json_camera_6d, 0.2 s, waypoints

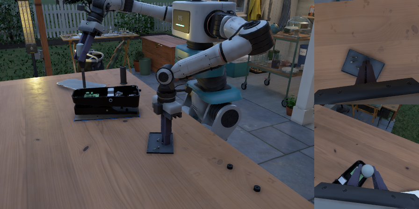R -346 -208 1176, -37 93 1, -68 -28 68, 37. L 33 137 995, 0 92 38, 49 33 -81, 3. Base. Camera 1282, 0 -92 -38
{"right": {"position": [-0.346, -0.208, 1.176], "rotation": [-0.637, -0.244, -0.731, -0.676, -0.278, 0.682], "gripper": 0.037}, "left": {"position": [0.033, 0.137, 0.995], "rotation": [0.871, -0.190, 0.454, 0.492, 0.330, -0.806], "gripper": 0.003}, "base": [0.000, 0.000, 0.000]}

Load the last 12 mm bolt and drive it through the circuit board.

{"right": {"position": [-0.346, -0.209, 1.176], "rotation": [-0.637, -0.245, -0.731, -0.676, -0.279, 0.682], "gripper": 0.027}, "left": {"position": [0.034, 0.138, 0.994], "rotation": [0.870, -0.191, 0.454, 0.493, 0.329, -0.806], "gripper": 0.000}, "base": [0.000, 0.000, 0.001]}
